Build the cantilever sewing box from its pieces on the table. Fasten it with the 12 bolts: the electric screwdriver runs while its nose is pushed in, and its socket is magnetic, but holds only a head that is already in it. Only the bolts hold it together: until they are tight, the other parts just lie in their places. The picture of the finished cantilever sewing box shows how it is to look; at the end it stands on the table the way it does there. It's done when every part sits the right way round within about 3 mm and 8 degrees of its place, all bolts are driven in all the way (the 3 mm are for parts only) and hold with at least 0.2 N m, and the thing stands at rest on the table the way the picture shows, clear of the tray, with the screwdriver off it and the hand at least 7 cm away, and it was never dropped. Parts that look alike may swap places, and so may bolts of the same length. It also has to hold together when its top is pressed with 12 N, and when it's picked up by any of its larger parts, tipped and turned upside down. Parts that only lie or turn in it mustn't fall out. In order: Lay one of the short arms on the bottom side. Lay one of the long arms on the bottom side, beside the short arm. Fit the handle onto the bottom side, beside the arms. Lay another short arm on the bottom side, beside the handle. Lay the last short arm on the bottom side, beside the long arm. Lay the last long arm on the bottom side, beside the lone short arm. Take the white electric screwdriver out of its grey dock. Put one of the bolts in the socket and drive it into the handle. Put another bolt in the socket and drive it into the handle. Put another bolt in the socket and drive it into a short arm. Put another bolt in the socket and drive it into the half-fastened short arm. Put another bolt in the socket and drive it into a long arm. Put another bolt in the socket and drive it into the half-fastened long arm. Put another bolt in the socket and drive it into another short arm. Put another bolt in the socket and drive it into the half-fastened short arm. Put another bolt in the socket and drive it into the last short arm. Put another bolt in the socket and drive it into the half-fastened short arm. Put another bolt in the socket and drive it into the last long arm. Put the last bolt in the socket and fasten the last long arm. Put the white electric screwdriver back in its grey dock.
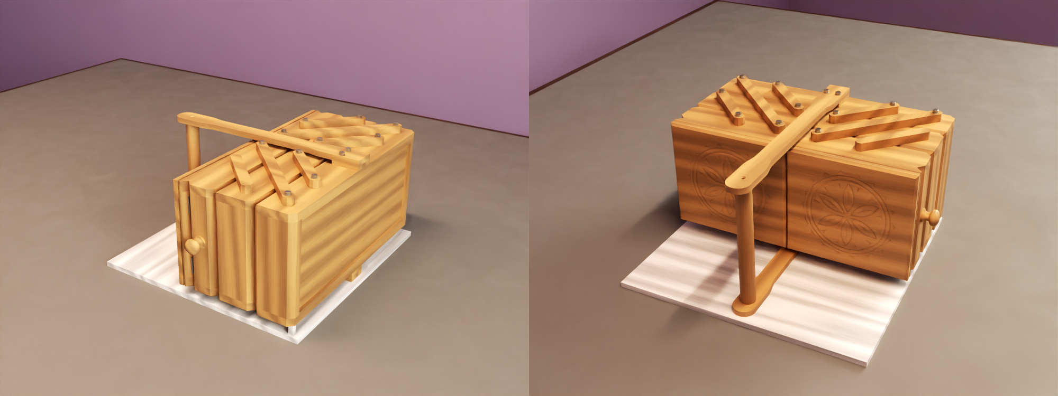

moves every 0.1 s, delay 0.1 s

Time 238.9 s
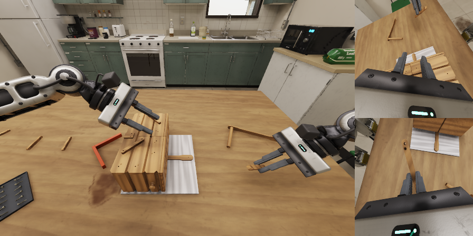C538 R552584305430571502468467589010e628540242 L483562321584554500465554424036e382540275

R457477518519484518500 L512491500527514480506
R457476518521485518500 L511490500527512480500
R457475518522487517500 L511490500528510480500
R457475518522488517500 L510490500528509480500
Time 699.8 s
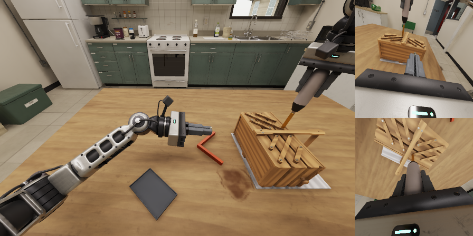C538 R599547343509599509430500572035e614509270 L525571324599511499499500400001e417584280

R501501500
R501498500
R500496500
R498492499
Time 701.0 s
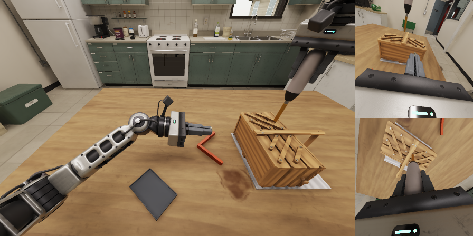C538 R577533337509599509430500572035e607500273 L525571324599511499499500400001e417584280

R451492489e483486508
R451494489
R450495489
R450495489
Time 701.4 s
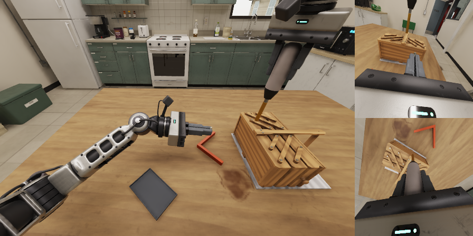C538 R559530333509599509430500572035e599494277 L525571324599511499499500400001e417584280

R450496489
R452496489e474486511
R454497490
R461497491
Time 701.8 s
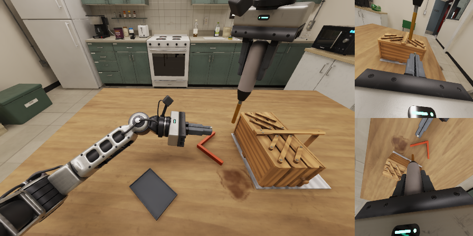C538 R538529328510599509430500572035e588489282 L525571324599511499499500400001e417584280

R470497493
R481497495
R490498497
R496499499
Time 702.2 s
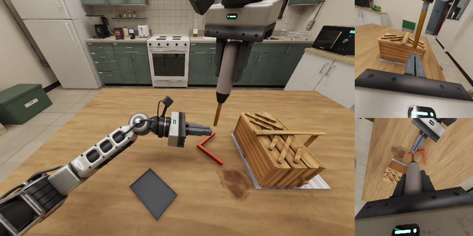C538 R526528326509599509430500572035e582488284 L525571324599511499499500400001e417585280

hold
hold
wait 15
L501499500
L502498501
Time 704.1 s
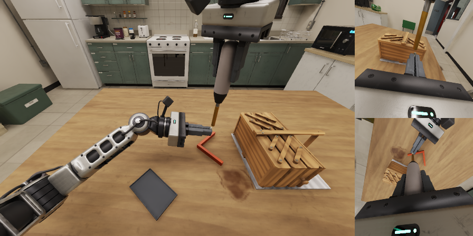C538 R526528326509599509430500572035e582488284 L525571324599511499499500400001e417585280

L502497502
L502495501
L501494500
L501494500
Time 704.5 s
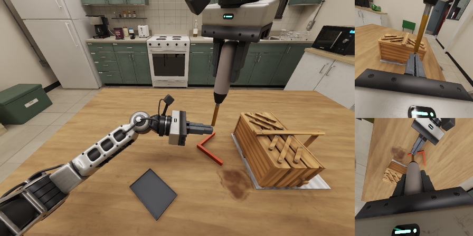C538 R526528326509599509430500572035e582488284 L525569325599511499499500400001e418584281

L500494500
R500499500 L500493500
L500493500
L500494500
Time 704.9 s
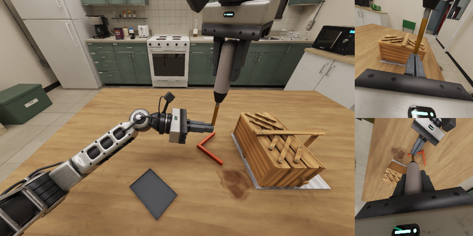C538 R526528326509599509430500572035e582487284 L526568325599512499499499400001e417583282

hold
hold
L500498500
L500499499
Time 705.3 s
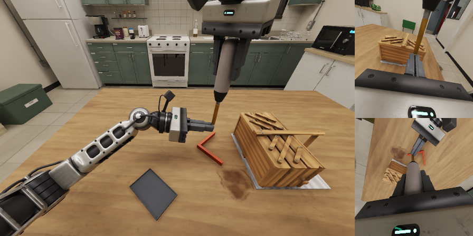C538 R526527326509599509430500572035e582487284 L526567325599512499499500400001e417582283

L500501499
L500501500
hold
L500500500
